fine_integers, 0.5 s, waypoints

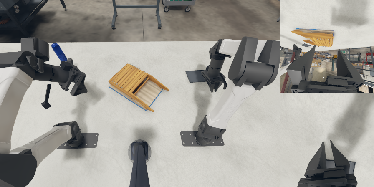R 311 -424 801, -16 -17 -97, -19 97 -14, 20. L 247 256 940, 45 -48 -75, 75 66 3, 70. Camera -90 -1 1392, 55 -1 -84, -2 -100 0
31086,-42369,80084,2666,-29441,2345,1965,24655,25588,94014,10268,22297,-3489,6992

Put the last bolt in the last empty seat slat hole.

33932,-43746,78652,10523,-26063,2552,1965,24655,25592,94014,10293,22287,-3476,6992
